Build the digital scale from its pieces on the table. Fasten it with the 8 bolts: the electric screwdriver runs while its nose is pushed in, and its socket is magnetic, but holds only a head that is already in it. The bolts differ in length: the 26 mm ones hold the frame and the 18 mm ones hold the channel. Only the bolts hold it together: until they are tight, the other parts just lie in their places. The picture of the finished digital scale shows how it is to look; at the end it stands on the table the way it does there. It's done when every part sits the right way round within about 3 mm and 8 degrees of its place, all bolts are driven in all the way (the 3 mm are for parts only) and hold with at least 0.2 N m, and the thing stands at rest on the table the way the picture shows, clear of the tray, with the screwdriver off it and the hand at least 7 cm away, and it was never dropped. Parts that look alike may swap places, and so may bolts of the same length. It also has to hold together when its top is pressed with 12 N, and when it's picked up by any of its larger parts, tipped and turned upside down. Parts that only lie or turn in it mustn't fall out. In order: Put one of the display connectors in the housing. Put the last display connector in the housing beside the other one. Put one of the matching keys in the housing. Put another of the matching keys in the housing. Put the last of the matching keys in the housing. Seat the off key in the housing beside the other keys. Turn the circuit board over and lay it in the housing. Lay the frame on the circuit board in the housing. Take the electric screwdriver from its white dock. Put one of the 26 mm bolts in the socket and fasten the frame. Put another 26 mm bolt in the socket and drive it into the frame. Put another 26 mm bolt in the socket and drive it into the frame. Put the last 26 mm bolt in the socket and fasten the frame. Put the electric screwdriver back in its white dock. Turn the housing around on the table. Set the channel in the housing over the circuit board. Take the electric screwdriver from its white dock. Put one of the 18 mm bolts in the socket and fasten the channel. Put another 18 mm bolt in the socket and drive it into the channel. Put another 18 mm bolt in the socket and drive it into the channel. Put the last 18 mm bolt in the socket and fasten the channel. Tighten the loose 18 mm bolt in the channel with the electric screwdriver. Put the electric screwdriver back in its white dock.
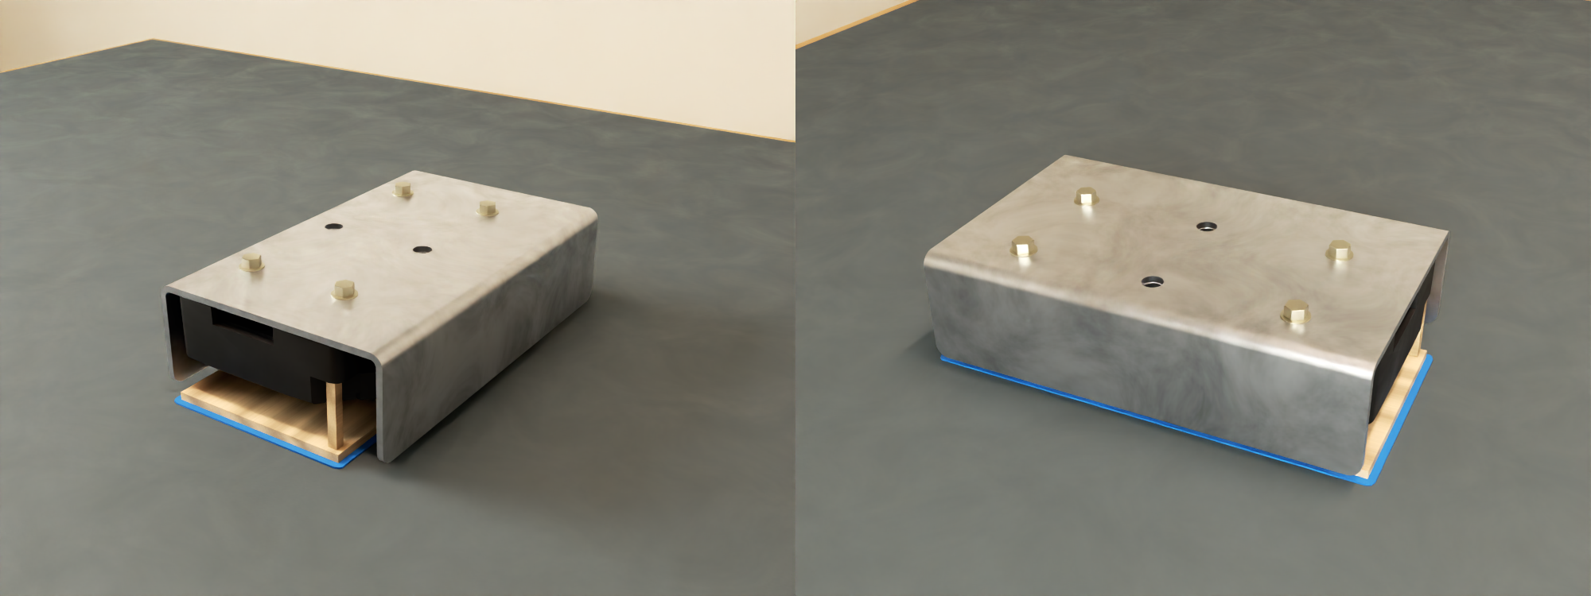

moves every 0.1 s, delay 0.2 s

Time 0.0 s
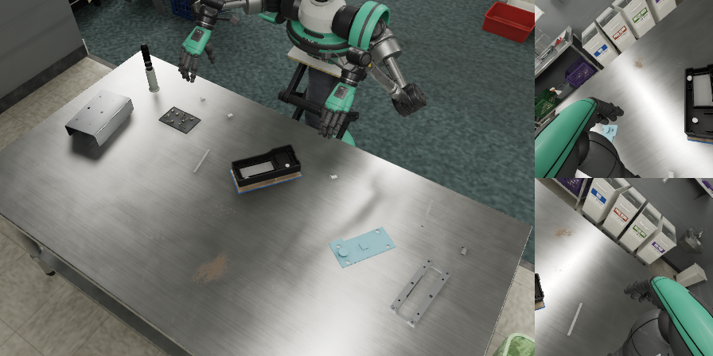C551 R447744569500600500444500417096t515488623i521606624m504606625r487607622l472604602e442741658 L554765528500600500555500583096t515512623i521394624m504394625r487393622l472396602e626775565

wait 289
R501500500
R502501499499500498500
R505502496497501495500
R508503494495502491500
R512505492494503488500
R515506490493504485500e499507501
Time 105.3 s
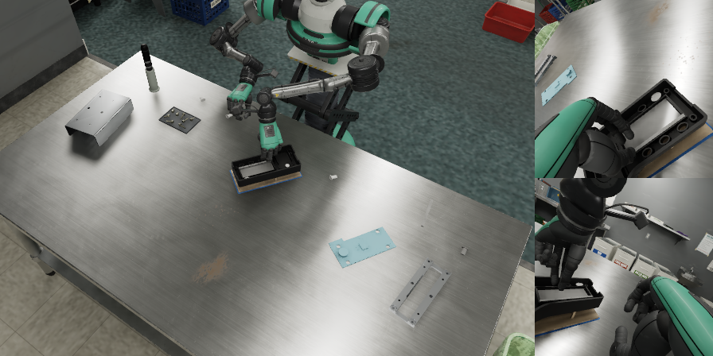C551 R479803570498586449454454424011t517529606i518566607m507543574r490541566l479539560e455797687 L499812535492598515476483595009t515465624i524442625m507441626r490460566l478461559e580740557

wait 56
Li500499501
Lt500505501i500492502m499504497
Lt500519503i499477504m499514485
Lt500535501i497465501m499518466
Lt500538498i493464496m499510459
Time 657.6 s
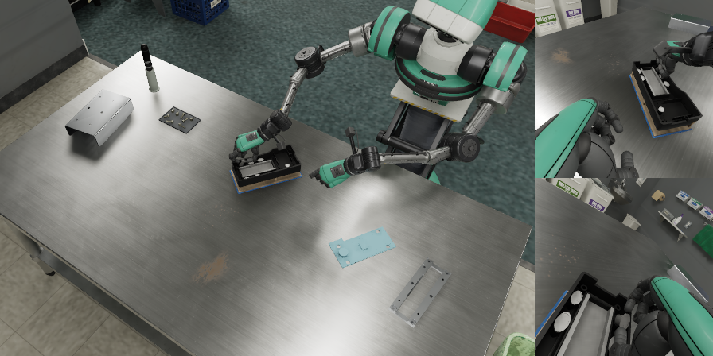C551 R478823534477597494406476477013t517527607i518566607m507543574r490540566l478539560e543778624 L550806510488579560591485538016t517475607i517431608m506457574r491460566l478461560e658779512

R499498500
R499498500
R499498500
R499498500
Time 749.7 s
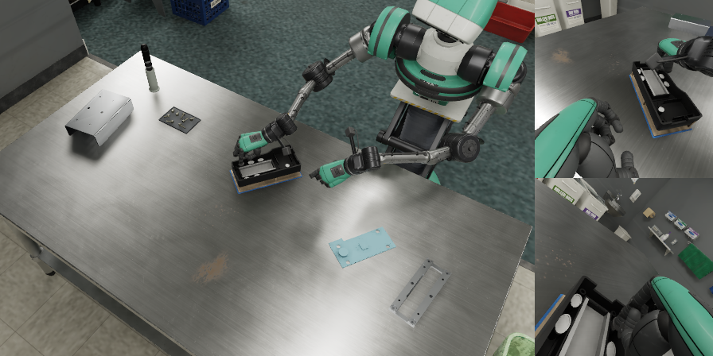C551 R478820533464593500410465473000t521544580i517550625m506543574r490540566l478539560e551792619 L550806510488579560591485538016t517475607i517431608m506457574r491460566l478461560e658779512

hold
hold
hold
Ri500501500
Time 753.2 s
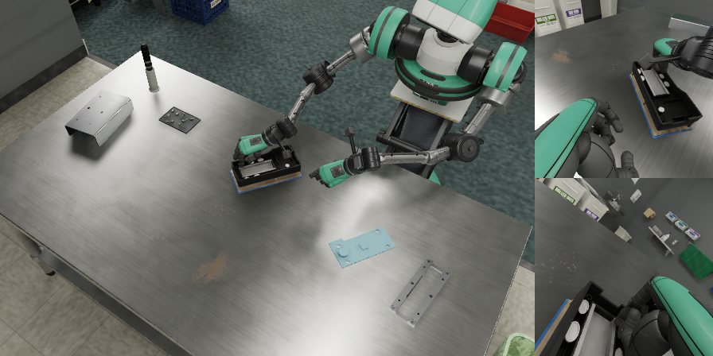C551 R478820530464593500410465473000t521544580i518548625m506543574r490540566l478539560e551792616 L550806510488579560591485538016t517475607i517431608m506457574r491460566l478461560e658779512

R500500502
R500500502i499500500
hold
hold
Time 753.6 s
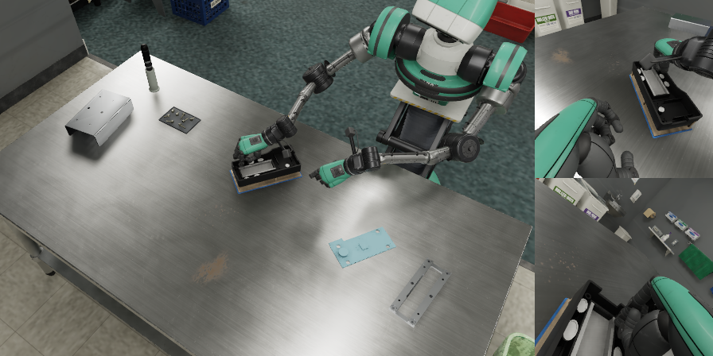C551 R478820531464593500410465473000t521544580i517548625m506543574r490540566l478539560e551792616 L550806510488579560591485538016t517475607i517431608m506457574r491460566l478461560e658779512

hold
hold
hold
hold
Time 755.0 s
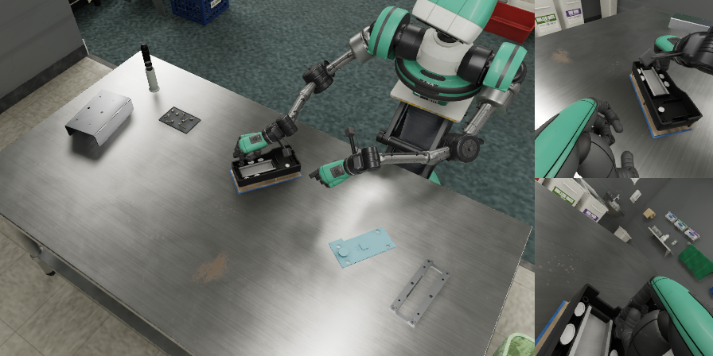C551 R478816531464593500410465473000t521544580i517548625m506543574r490540566l478539560e551791617 L549806510488579560591485538016t517475607i517431608m506457574r491460566l478461560e658779512

R498488505
R499495502
hold
hold
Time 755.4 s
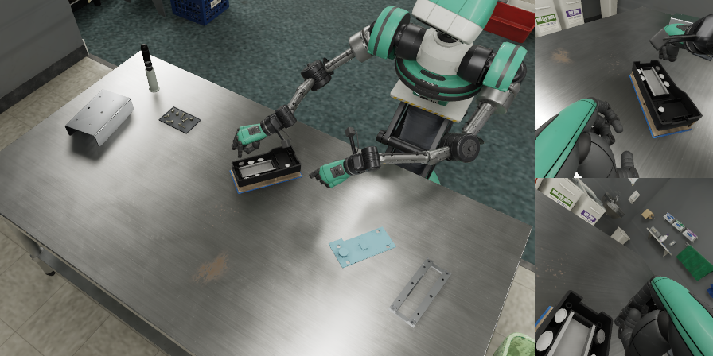C551 R477810533464593500410466473000t521544580i517548625m506543574r490540566l478539560e549789618 L550806510488579560591485538016t517475607i517431608m506457574r491460566l478461560e658779512

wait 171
Rt500501504i499505502
Rt499497521i498520504
Rt496477540i497540503
Rt495453537i499549498
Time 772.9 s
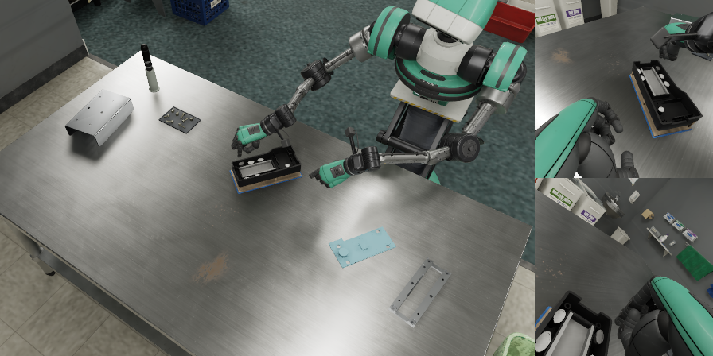C551 R477810533464593500410465473000t521544588i516554626m506543574r490540566l478539560e549789618 L550806510488579560591485538016t517475607i517431608m506457574r491460566l478461560e658779512

Rt496452520i500535496l501500500
Rt499468503
Rt499485498i500512497
hold
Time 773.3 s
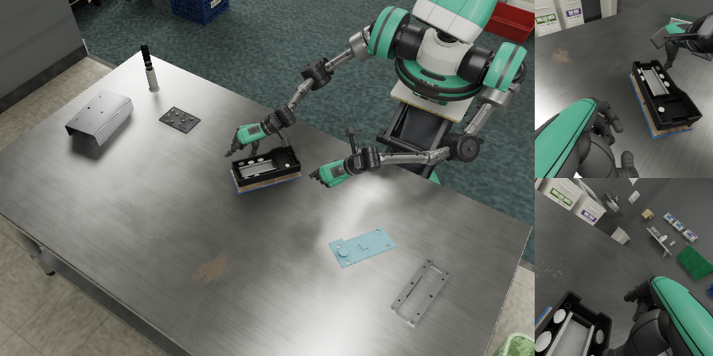C551 R477810533464593500410465473060t516495624i515597626m506543574r490540566l479539560e549789618 L550806510488579560591485538016t517475607i517431608m506457574r491460566l478461560e658779512

hold
Rt500498500
hold
R501500500500499498500t500511501i500494501
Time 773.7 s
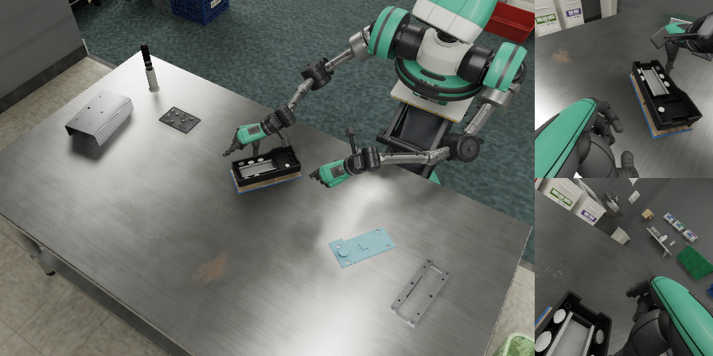C551 R477810533464593500410465473071t515488623i515604624m506543574r490540566l479539560e549789618 L550806510488579560591485538016t517475607i517431608m506457574r491460566l478461560e658779512

R500500500500498494500t500513501i500489501
R499500500500497491500t500514501i500489500
R499501500500497490500i500493499
R500501500500498489500i500492499
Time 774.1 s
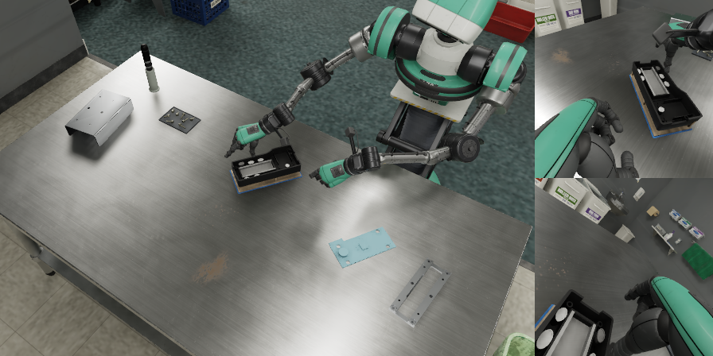C551 R477811533471596500408473470053t515500626i515592626m506543574r490540566l479539560e549788617 L550806510488579560591485538016t517475607i517431608m506457574r491460566l478461560e658779512

R500501500500498489500t500503498i500488500
R499501500500497490500t500508499i500488500
R499500500500497490500t500512500i500488500
R500503501500497490500t500512500i500488500
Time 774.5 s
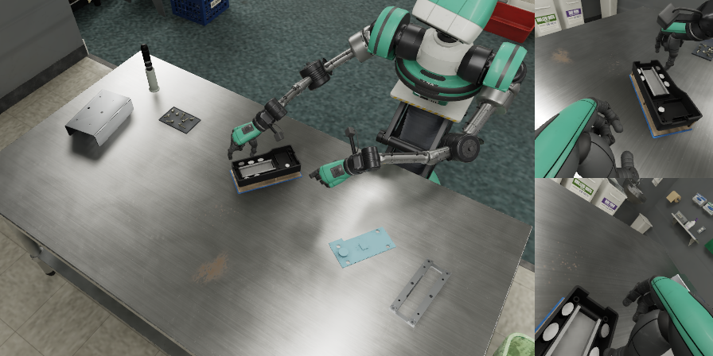C551 R478812533487599499407488467039t515507624i515580625m506543574r490540566l479539560e548786615 L550806510488579560591485538016t517475607i517431608m506457574r491460566l478461560e658779512

R500506501500498492500t500511500i500495500
R500510500500499494500t500509500i500495500
R500513500t500498500i500498500
R500511500t501506499i501488498m500500499r500500499l500500499
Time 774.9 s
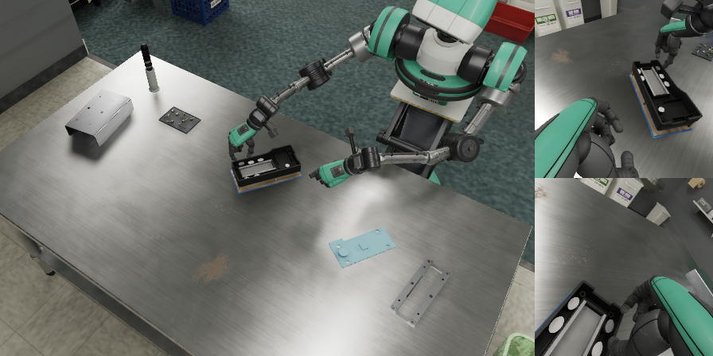C551 R478814533500600499407500464020t515521624i515570625m506543574r490540566l479539560e547785612 L550806510488579560591485538016t517475607i517431608m506457574r491460566l478461560e658779512

Rt502519495i503478493m500500497r500500497l500500497
R500501500t503530491i505471488m500500497l501500497
Rt502521493i503484493m500500497r500500497l501501497
Rt498489504i497519506m500500502r500500502l500500502
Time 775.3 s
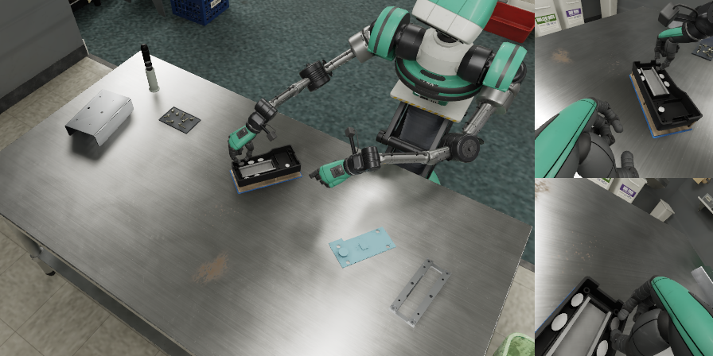C551 R478817533500600499407500464000t517538620i518548619m507543571r490540563l479539557e548786612 L550806510488579560591485538016t517475607i517431608m506457574r491460566l478461560e658779512

Rr500500502l500500502
hold
Rt500495501m500500502r500500502l500500501
hold
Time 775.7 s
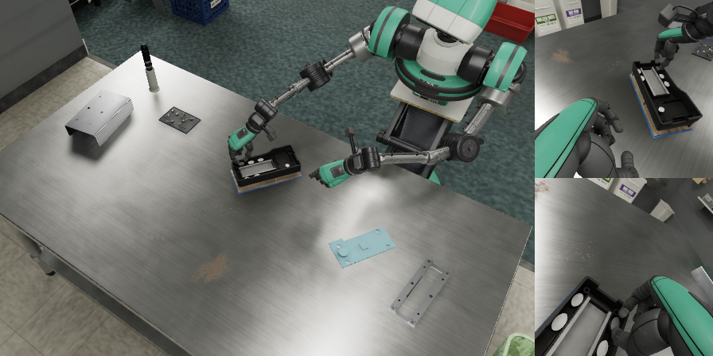C551 R478818533500600499407500464012t515528624i515566625m507543573r490540565l479539559e548786612 L549806510488579560591485538016t517475607i517431608m506457574r491460566l478461560e658779512

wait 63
Rt500498500i500502500
R501502500
R501504500
R500505500
R500505500
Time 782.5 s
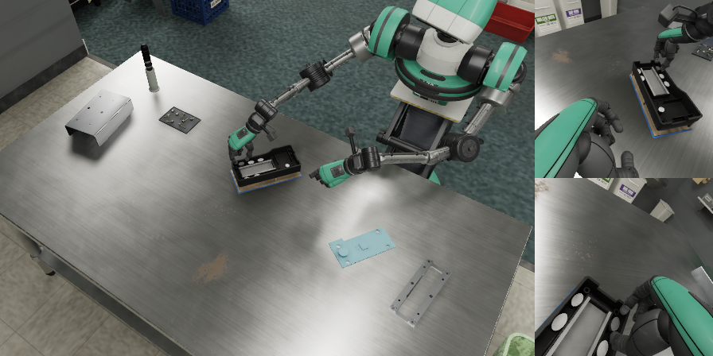C551 R478818533500600499407500464016t515525624i515569625m507543575r490540566l478539559e548786612 L550806510488579560591485538016t517475607i517431608m506457574r491460566l478461560e658779512

R500505500
R500503500
R500501500
hold
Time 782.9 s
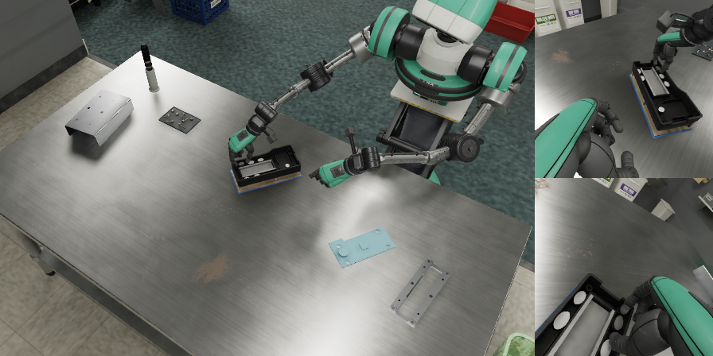C551 R478820533500600499407500464016t515524624i515568625m507543575r490540566l478539559e548787612 L550806510488579560591485538016t517475607i517431608m506457574r491460566l478461560e658779512

Ri500501500
hold
Ri499502500
R500501500
Ri500501500
Rt501504500i501497500m500500498r500500499l501500499
Rm500500497r500500497l501501498
Rm500500497l501500497
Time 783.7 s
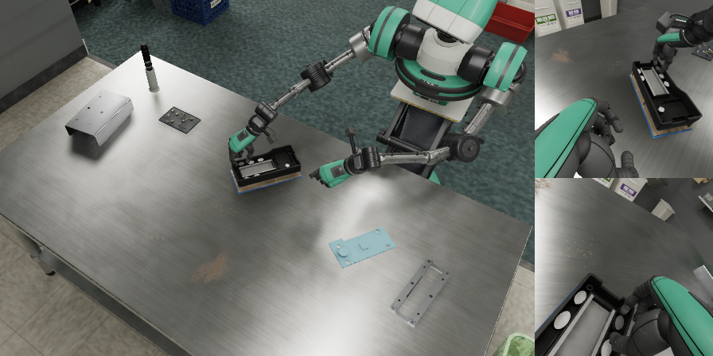C551 R478820533500600499407500464016t515525624i515568625m507543575r490540566l478539559e548787612 L550806510488579560591485538016t517475607i517431608m506457574r491460566l478461560e658779512

Rt501505499i500498500m500500497r500500497
Rt500501500i499501501m499500502r500500502l500499502
Rt499503500i499498500
R500499500500500501500t499503500i499501500
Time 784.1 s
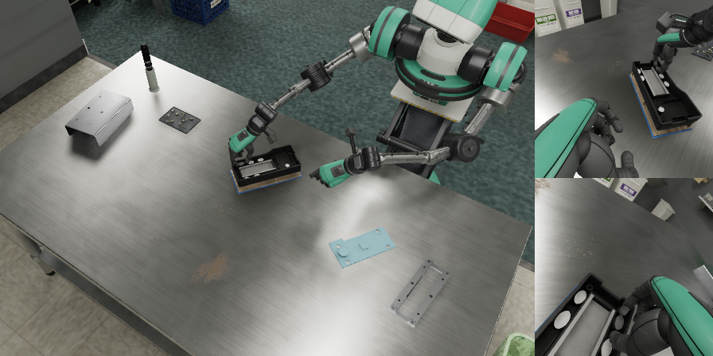C551 R478821533500600499407500464011t515529624i516565625m507543571r490540563l479539557e548787612 L550806510488579560591485538016t517475607i517431608m506457574r491460566l478461560e658779512

Rt500504500
Rt500504500
Rt501502499i501496499
Rt501503499i501495499m500500498r500501498l500501498
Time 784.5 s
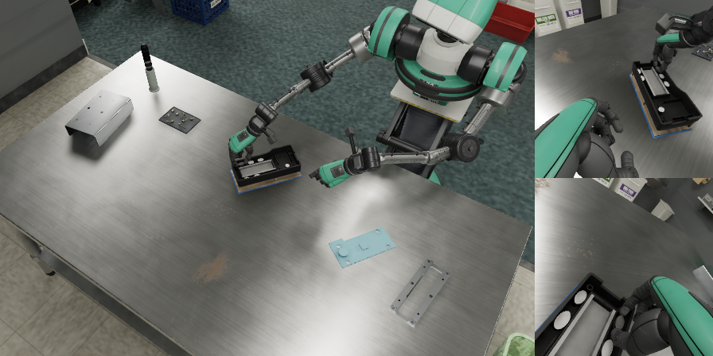C551 R478821533499600499407499464009t515531624i515567625m506543574r490540566l479539559e548787612 L550806510488579560591485538016t517475607i517431608m506457574r491460566l478461560e658779512

Ri500495499m500500497r500500497
Rr500500497l500500497
Rt500503499m500500497r500500497l500500498
Rl500501498
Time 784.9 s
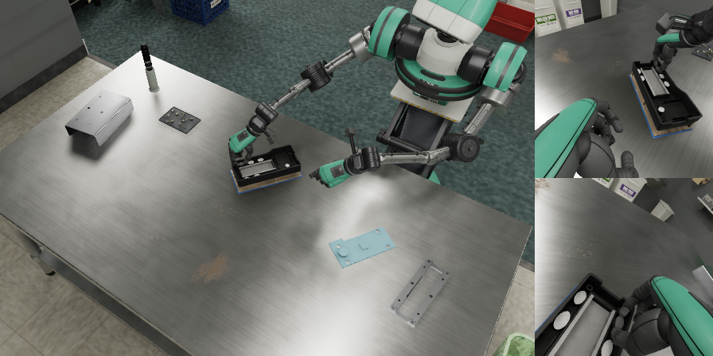C551 R478821533499600499407499464007t515531624i515564625m506543571r490540563l479539557e548787612 L550806510488579560591485538016t517475607i517431608m506457574r491460566l478461560e658779512

Rr500501498
hold
Rm500501499
hold
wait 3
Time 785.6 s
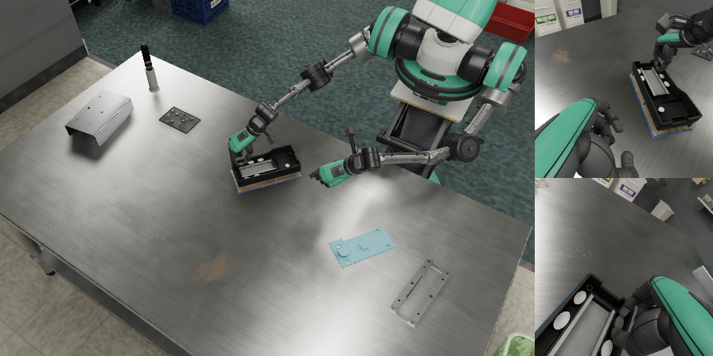C551 R478821533499600499407499464008t515531624i515564625m506544568r490541561l478540555e548787612 L550806510488579560591485538016t517475607i517431608m506457574r491460566l478461560e658779512

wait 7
Rt499503500
hold
hold
hold
hold
hold
Rt501503499
hold
hold
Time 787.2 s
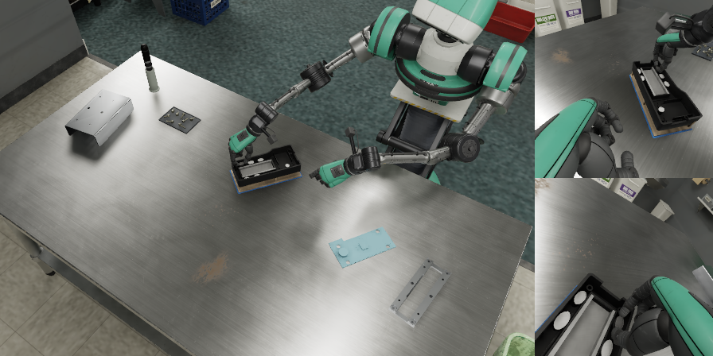C551 R478821533499600499407499464008t514531624i515564625m506544568r490541561l478540555e548787612 L550806510488579560591485538016t517475607i517431608m506457574r491460566l478461560e658779512

Rt500503499
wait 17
R500500500500501500500
R500500500500503500500
R501499500500504500500
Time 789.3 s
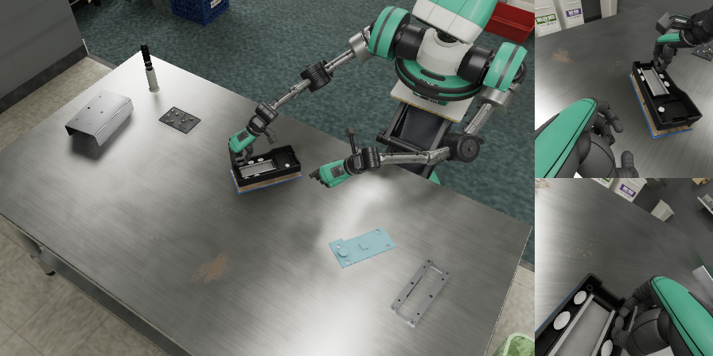C551 R478821533499600499407499464007t515531624i515564625m506544568r490541561l478540555e548787612 L550806510488579560591485538016t517475607i517431608m506457574r491460566l478461560e658779512

R501499501500505500500
R501499501500506500500
R501500500500507500500
R501500500500506500500
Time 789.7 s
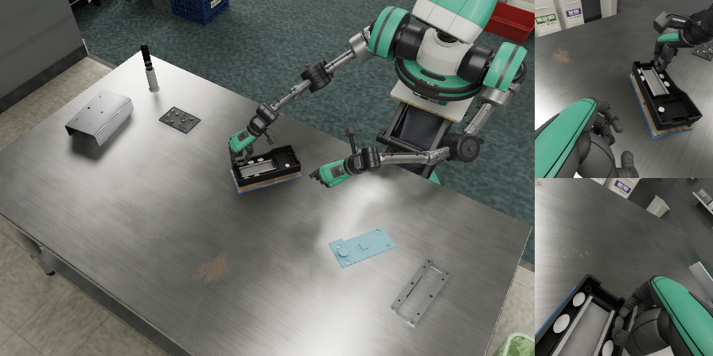C551 R478820533499600499405499470006t515532624i515563625m506544568r490541561l478540555e549787611 L550806510488579560591485538016t517475607i517431608m506457574r491460566l478461560e658779512

Re498497499
R501501500501501500500
hold
hold
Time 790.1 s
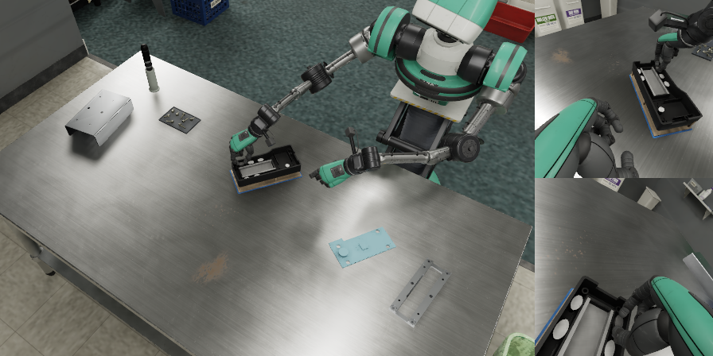C551 R478820533499600499403499477005t515534623i515563625m506544568r490541561l478540555e548786610 L550806510488579560591485538016t517475607i517431608m506457574r491460566l478461560e658779512

R500501499500499499500
R500502499
R500502500500499500500
R501503500500499500500
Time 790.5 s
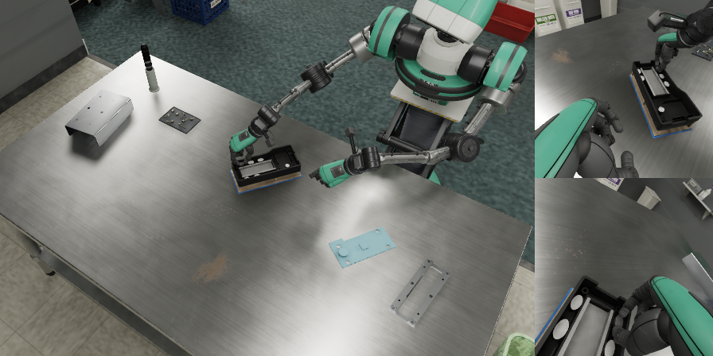C551 R478820533500600500403500476005t515534623i515563625m506544568r490541561l478540555e548786610 L550806510488579560591485538016t517475607i517431608m506457574r491460566l478461560e658779512

R500503500
R500504500
hold
Rt501501500
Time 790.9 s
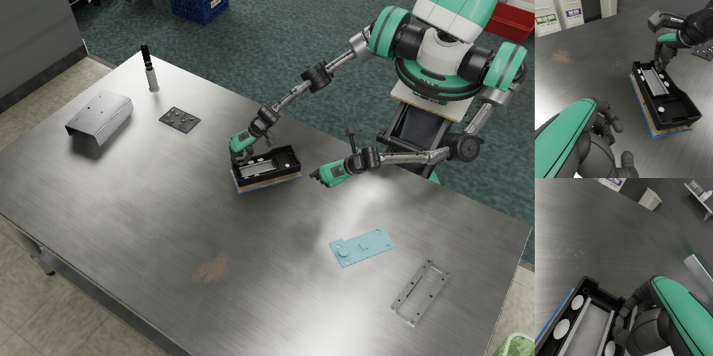C551 R478820533499600500403499476005t515534623i515563625m506544568r490541561l478540555e548786610 L550806510488579560591485538016t517475607i517431608m506457574r491460566l478461560e658779512

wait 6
R500503501t500502500
hold
hold
hold
Rt499502499
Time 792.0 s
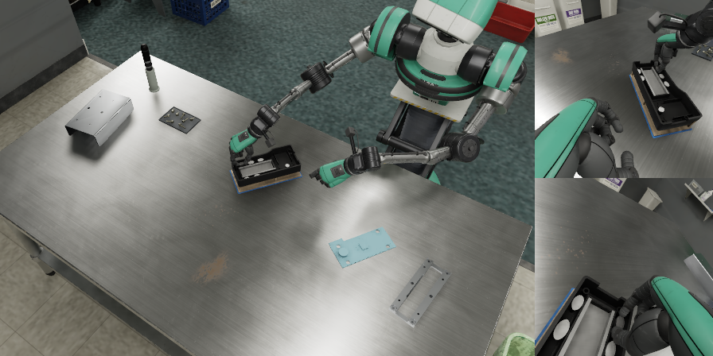C551 R478821533499600500403499476007t515532624i515564625m506544568r490541561l478540555e548786610 L550806510488579560591485538016t517475607i517431608m506457574r491460566l478461560e658779512

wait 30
Rt499502500
hold
hold
hold
hold
Rt500502500i501498500
R501501501t500501500i500499500
R500500501500498500500t500499500i500501500
R500500501500496500500t500498500i500501500
R500500501500494500500t500498500i500501500
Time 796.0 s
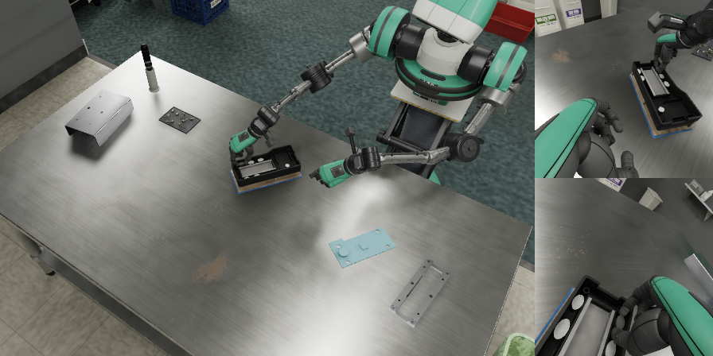C551 R478821533499600500403499474008t515531624i515565625m506544568r490541561l478540555e548786610 L550806510488579560591485538016t517475607i517431608m506457574r491460566l478461560e658779512

R499499500500493500500
R499499500500493500500
R500499500500494500500t500499500
R500499500500495500500t500498500i500499500m500500501r500500501l500500501
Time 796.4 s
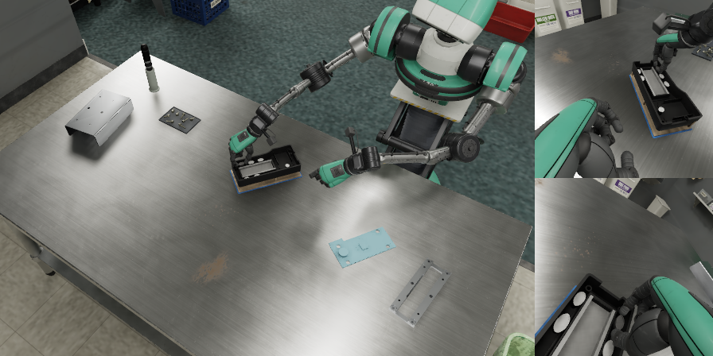C551 R478821533499600500406499465011t514529624i515566625m506544568r490541561l478540555e548786612 L550806510488579560591485538016t517475607i517431608m506457574r491460566l478461560e658779512

hold
Rm500500502r500500501
hold
Rt500499500
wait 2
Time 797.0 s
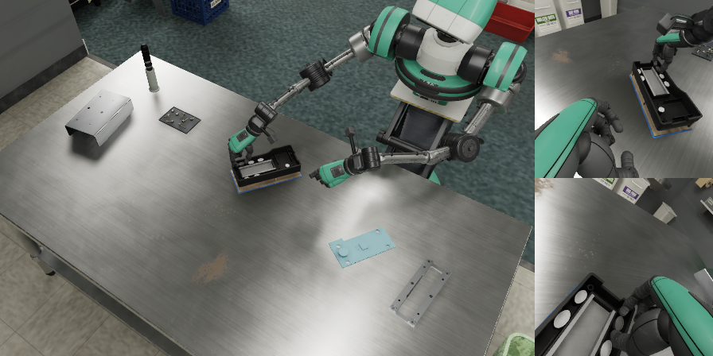C551 R478821533499600500408499461012t515527624i516565625m506544570r490541562l478540556e548786613 L550806510488579560591485538016t517475607i517431608m506457574r491460566l478461560e658779512

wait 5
R500501500
hold
R501501500
R501502500
R500503500
hold
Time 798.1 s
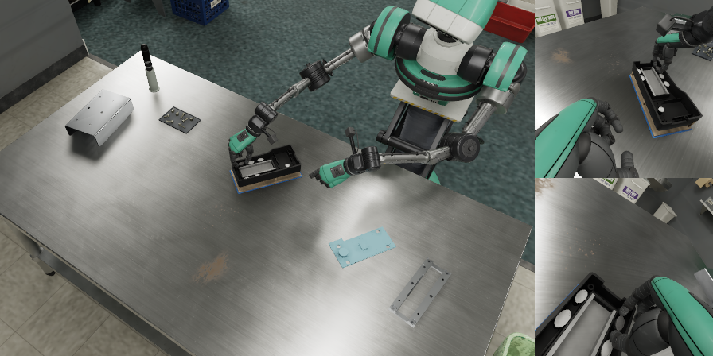C551 R478821533499600500408499461012t515527624i516565625m506544570r490541562l478540556e548786613 L550806510488579560591485538016t517475607i517431608m506457574r491460566l478461560e658779512

R500500500i499501500
hold
R500500500
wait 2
Ri500501500
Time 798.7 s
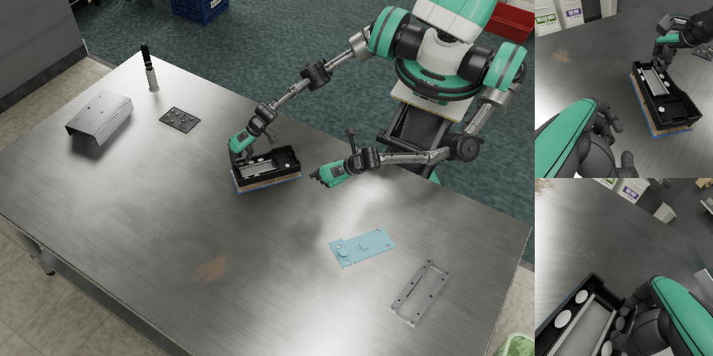C551 R478821533499600500408499461013t515527624i515565625m506544570r490541562l478540556e548786613 L550806510488579560591485538016t517475607i517431608m506457574r491460566l478461560e658779512

hold
Rt500503500i500498500m500499504r500499504l501499504
Rt500505500i500497500
Rt500505500i500496500m500500503
Rt500501500i500499500
Rt501504499i501496499l500500499
Rt501509497i501492497m500500497r500500497l500500497
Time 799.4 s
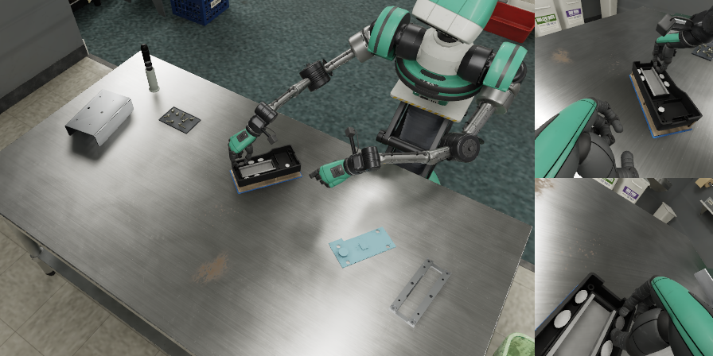C551 R478821533499600500408499461009t515530625i515564625m506543574r491540566l479539560e548786613 L550806510488579560591485538016t517475607i517431608m506457574r491460566l478461560e658779512

Rt501511497i501489497
Rm500500497r500500497l501500497
Rm500500497r500500497
Rt500509498i501493498m500500497l501501498
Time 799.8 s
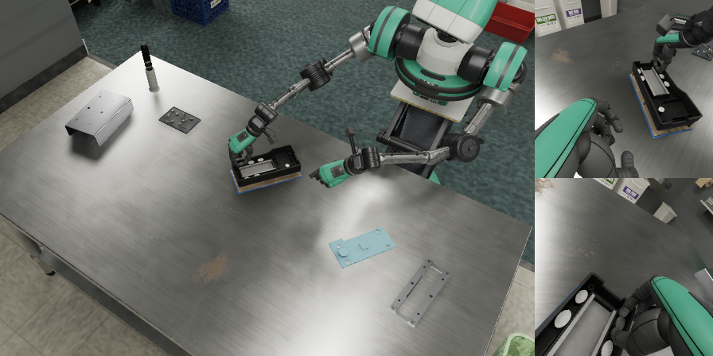C551 R478821533499600500408499461007t515531624i515562625m506544571r491540563l479539557e548786613 L550806510488579560591485538016t517475607i517431608m506457574r491460566l478461560e658779512

Rt500505499i500497499m500500497r500500497l500500498
Rt500504499i500497499m500500497r499501498l500501498
Rt500505499i500496499
R500503501500501500500t501506498i501495499m500501498r499501499l500501499
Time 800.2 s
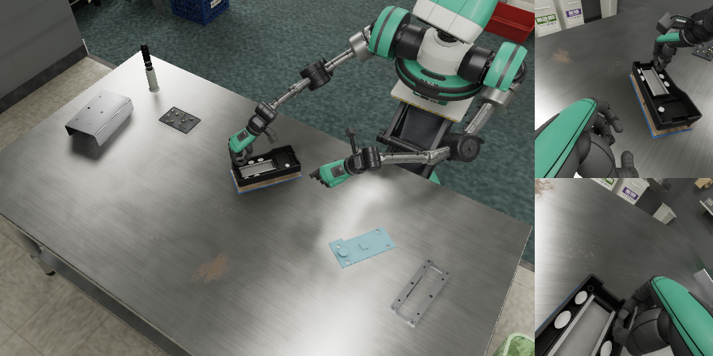C551 R478820533499600500408499461001t516535623i516559624m506544567r490540559l479540554e548786613 L550806510488579560591485538016t517475607i517431608m506457574r491460566l478461560e658779512

R500502501500504500500t500507498i501494498m500501498r500501498l500501498
R499502501500507499500i501493498m500501498
R499502501500507499500m500500498r500501498
R500501501500507500500i501494498r500501499l500500499
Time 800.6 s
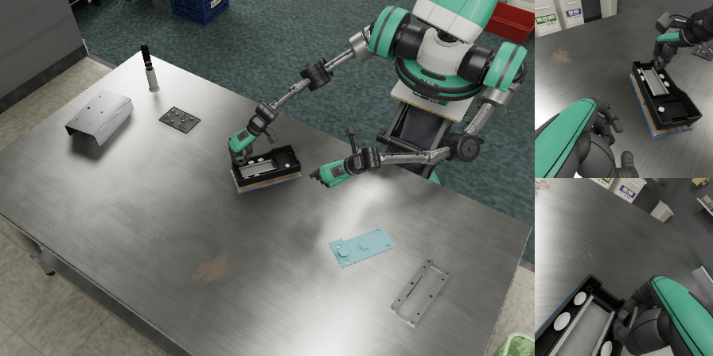C551 R478820533500600499406499466000t516538623i516558624m507545565r490541557l478541552e548786612 L550806510488579560591485538016t517475607i517431608m506457574r491460566l478461560e658779512

R500501501501507500500m500500499
R500501501501507500500r500501499
R500500501500507500500
R501500500500506500500
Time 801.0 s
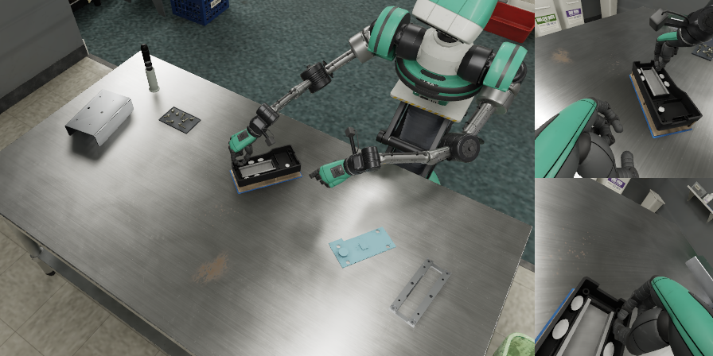C551 R478820533500600500403500476000t515537623i516558624m507545563r490542556l478541551e548786610 L550806510488579560591485538016t517475607i517431608m506457574r491460566l478461560e658779512

R501500500500504500500
R501500500500503500500
hold
hold
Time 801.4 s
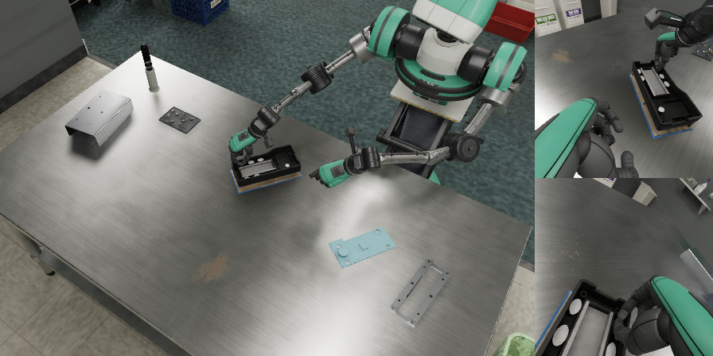C551 R478820533500600499402499483000t515538623i516558624m507545563r490542556l478541551e549786608 L549806510488579560591485538016t517475607i517431608m506457574r491460566l478461560e658779512

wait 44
Rt501501499i500498499m500500502r500499502l500499501
Rt500494501i499504501m500499505r500499504l501498506
Rt500490501i499508501m500499506r500498508l501498505
Rt500489502i499509501
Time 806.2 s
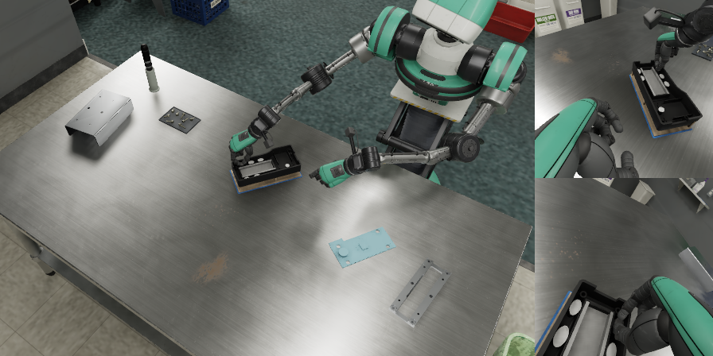C551 R478820532499600499401499483000t515537623i516559624m507544565r490541558l478540553e549786608 L550806510488579560591485538016t517475607i517431608m506457574r491460566l478461560e658779512

Rt500494501i499508501r500499504l500500502
Ri499503501m500500502r500500502l500500502
Ri499500500r500500502
R500498501i500498500m500500502l500500502
